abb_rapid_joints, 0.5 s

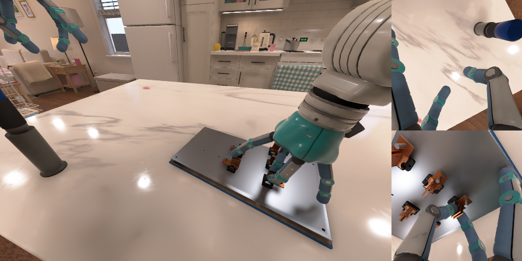R joints 78 50 -92 125 71 -64 -58, 340 -130 44, 4 15 -99, -89 45 3, 2, tips 0 -8 124, 80 0 120, 0 8 123, -79 0 120. L joints 72 71 -49 104 -84 103 -141, 451 329 249, 0 0 -100, -99 17 0, 32, tips 0 23 123, 96 0 108, 0 -23 123, -95 0 110. Torso joints 403. Base. Camera 166 7 254, 83 7 -56, 8 -100 0
T_ROB_R: MoveAbsJ [77.8,50.2,-91.5,125.3,70.6,-63.9,-58.3], vmax, fine, tool0;
T_ROB_R: g_MoveTo 2.3;
T_ROB_R: Set_thumb [0.0,-7.9,123.5];
T_ROB_R: Set_index [79.6,0.0,120.1];
T_ROB_R: Set_middle [0.0,7.8,123.4];
T_ROB_R: Set_ring [-79.2,0.0,120.0];
T_ROB_L: MoveAbsJ [71.7,71.5,-49.2,104.3,-84.1,103.3,-140.7], vmax, fine, tool0;
T_ROB_L: g_MoveTo 32.4;
T_ROB_L: Set_thumb [0.0,22.7,123.1];
T_ROB_L: Set_index [96.1,0.0,108.5];
T_ROB_L: Set_middle [0.0,-23.1,123.0];
T_ROB_L: Set_ring [-95.0,0.0,109.7];
Set_torso [403.4];
Set_base [0.0,0.0,0.0];

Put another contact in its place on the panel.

T_ROB_R: g_MoveTo 6.9;
T_ROB_R: Set_thumb [0.0,-11.4,123.9];
T_ROB_R: Set_index [79.2,0.0,120.3];
T_ROB_R: Set_middle [0.0,10.3,123.8];
T_ROB_R: Set_ring [-78.9,0.0,120.1];
T_ROB_L: g_MoveTo 32.7;
T_ROB_L: Set_thumb [0.0,22.6,123.6];
T_ROB_L: Set_index [95.8,0.0,108.8];
T_ROB_L: Set_middle [0.0,-23.0,122.9];
T_ROB_L: Set_ring [-96.4,0.0,108.4];
